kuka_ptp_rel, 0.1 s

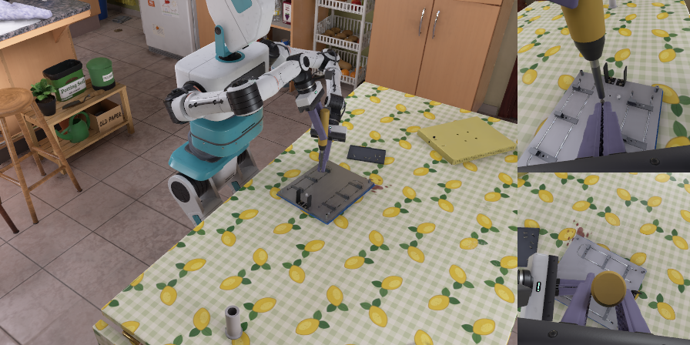R joints 115 9 -92 107 -91 83 -92, 424 50 252, 41 7 -91, 18 -98 0, 31. L joints 54 61 -73 122 84 -37 -21, 415 64 90, 23 -74 -63, -95 -31 0, 2. Torso joints 314. Base. Camera 1045 -1211 1153, -46 65 -61, 82 57 -2

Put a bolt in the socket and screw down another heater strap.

R: GRIP(0.4)
L: PTP_REL {A1 0.27, A2 -0.06, A3 0.15, A4 0.17, A5 0.00, A6 -0.30, A7 0.38}
L: GRIP(0.0)
